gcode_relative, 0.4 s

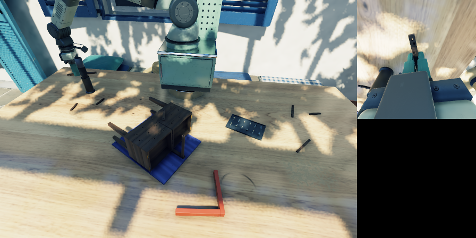R 12 -624 59, 0 0 -100, -93 -37 0, 10. Camera 816 61 502, -74 -9 -66, -14 99 1

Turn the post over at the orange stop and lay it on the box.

G91 G1 X9.0 Y9.4 Z70.9 A-0.4 B0.8 C-1.2 S0.2
